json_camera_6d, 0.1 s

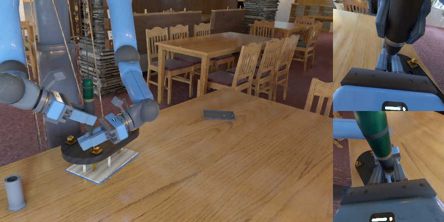R -222 17 866, 74 33 58, 46 38 -80, 30. L -243 94 888, -82 43 -37, -54 -37 76, 14. Base. Camera 573, 3 -92 -38
{"right": {"position": [-0.222, 0.017, 0.866], "rotation": [0.486, -0.864, -0.133, 0.460, 0.382, -0.801], "gripper": 0.030}, "left": {"position": [-0.243, 0.094, 0.888], "rotation": [-0.193, -0.825, -0.532, -0.535, -0.366, 0.761], "gripper": 0.014}, "base": [0.000, 0.000, 0.000]}

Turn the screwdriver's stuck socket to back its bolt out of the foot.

{"right": {"position": [-0.220, 0.017, 0.867], "rotation": [0.479, -0.868, -0.126, 0.461, 0.371, -0.806], "gripper": 0.000}, "left": {"position": [-0.241, 0.093, 0.888], "rotation": [-0.188, -0.822, -0.537, -0.557, -0.361, 0.748], "gripper": 0.000}, "base": [0.000, 0.000, 0.000]}
